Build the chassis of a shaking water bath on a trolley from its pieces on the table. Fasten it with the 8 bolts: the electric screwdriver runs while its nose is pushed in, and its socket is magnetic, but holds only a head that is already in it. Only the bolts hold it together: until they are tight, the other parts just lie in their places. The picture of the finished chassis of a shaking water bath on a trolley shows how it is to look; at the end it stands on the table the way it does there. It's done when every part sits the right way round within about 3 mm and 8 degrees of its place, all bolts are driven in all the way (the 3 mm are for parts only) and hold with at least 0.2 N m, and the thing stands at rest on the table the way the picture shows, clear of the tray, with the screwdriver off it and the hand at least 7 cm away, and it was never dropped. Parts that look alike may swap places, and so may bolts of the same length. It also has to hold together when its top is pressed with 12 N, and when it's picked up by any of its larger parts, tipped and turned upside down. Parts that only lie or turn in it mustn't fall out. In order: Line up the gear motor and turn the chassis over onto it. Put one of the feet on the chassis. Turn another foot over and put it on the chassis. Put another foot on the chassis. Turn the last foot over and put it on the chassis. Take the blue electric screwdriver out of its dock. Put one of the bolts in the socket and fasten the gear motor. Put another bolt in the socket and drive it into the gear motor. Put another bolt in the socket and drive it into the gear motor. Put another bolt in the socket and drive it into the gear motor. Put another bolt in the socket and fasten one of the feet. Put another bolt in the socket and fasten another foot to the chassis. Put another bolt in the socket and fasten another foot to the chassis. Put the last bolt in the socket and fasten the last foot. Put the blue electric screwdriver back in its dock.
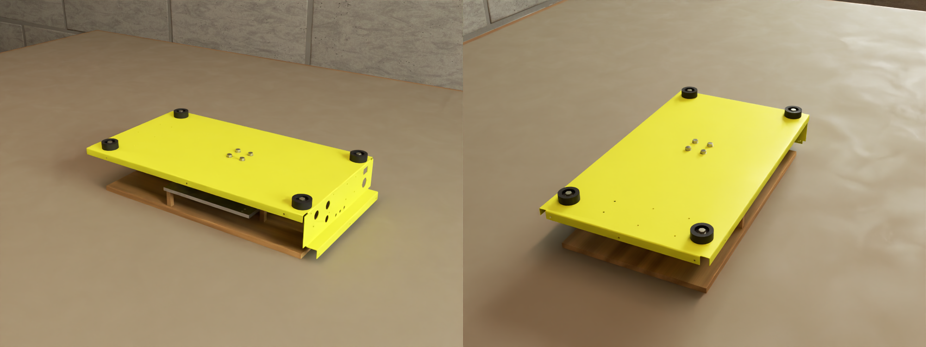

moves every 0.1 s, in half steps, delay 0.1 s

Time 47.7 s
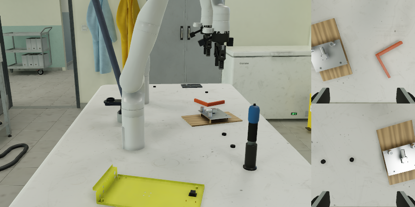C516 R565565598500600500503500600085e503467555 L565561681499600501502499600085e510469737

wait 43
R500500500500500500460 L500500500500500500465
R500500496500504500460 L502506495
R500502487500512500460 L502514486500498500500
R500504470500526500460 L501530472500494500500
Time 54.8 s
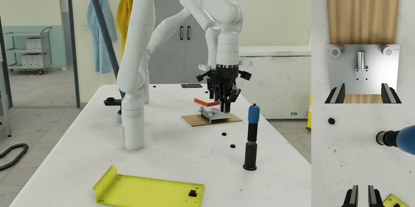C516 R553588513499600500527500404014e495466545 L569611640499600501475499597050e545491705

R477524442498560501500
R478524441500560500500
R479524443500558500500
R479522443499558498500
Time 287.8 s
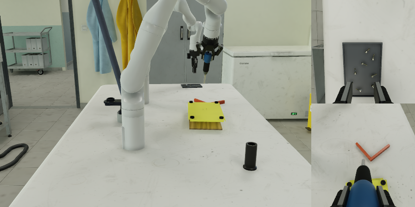C516 R562562660501582557598510483037e512470560 L569611832502600499509499400010e532493772

L500520496500454500500
L499522494500450500500
L499522494500450500500
L497522495500450500500
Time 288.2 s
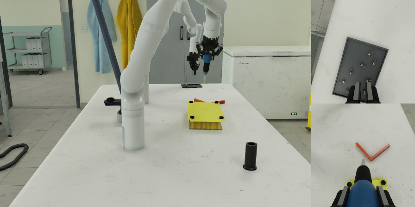C516 R562562660501582557598510483037e512470560 L568615831502600500542499409007e535495770

L499524494500450500500
L498522496501450502500e527514486
L498518496500452500500
L499520494500456500500
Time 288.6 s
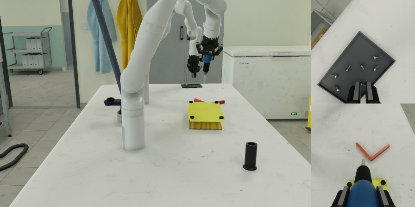C516 R562562660501582557598510483037e512470560 L567620830501600500573499431007e540498768

L496522497500458500500
L502526495500464500500
L497530499501472502500
L500532496500484500500
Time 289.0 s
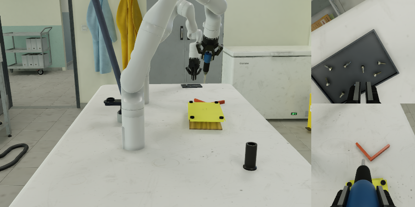C516 R562562660501582557598510483037e512470560 L566625829501600501590499456007e544501767

L498526496
L498516501
L502512499500500500500
L501508502
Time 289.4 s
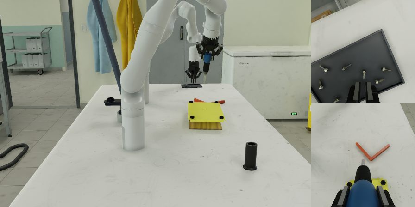C516 R562562660501582557598510483037e512470560 L566630828501600501592499460007e545503768

L503502501
hold
hold
hold
hold
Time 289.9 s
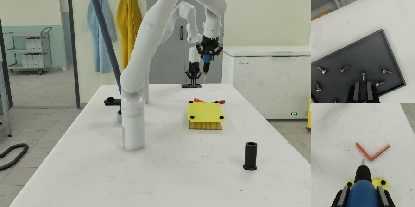C516 R562562660501582557598510483037e512470560 L566631828501600501592499460007e545504768

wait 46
L500502500
L498506501
L498514501
L500518500
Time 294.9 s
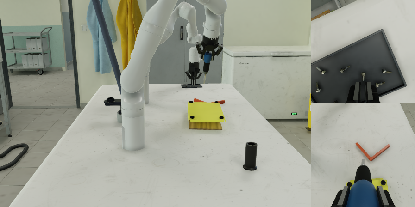C516 R562562660501582557598510483037e512470560 L566632828501600501592499460007e546504769

L502514499
L503508501
L502504504
L503502505
